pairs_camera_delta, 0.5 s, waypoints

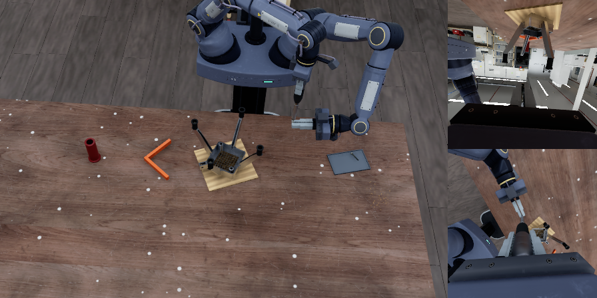R 250 -203 1696, -3 59 81, -36 75 -56, 31. L 254 -89 1852, -100 0 10, -6 81 -58, 4. Base. Camera 1661, 2 -59 -81

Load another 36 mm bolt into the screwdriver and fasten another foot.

R: position x=+0 y=+1 z=+2 rotation rx=+1.2 ry=-29.9 rz=-41.0 grip=-31 | L: position x=+0 y=+0 z=-1 rotation rx=-0.2 ry=-0.1 rz=+0.2 grip=-4 | base forward=+0 left=+0 turn_left=+0.0
